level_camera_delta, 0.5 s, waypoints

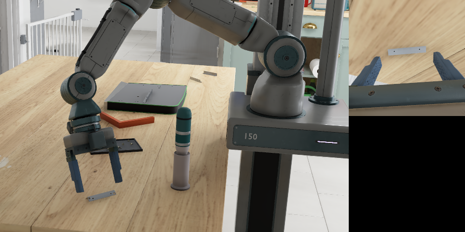R -150 547 1239, 26 91 -33, 79 -1 61, 92. Base. Camera 581, 1 29 96, 100 -4 0

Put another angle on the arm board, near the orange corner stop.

R501503500500500500492 B500500500
